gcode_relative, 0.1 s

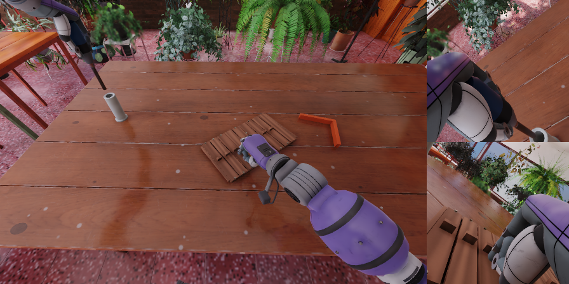R 521 32 27, 39 38 -84, 59 59 54, 0, tips 21 44 81, 18 47 124, 6 44 74, -10 40 66. L 567 540 266, 0 1 -100, -97 -26 -1, 26, tips 16 -26 124, 21 -68 125, 5 -67 124, -12 -64 122. Base. Head 17 50. Camera 181 23 472, 61 19 -77, 29 -96 0

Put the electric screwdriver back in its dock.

T2 G91 G1 X0.0 Y0.1 Z-2.1 A0.0 B0.0 C0.0 S11.9
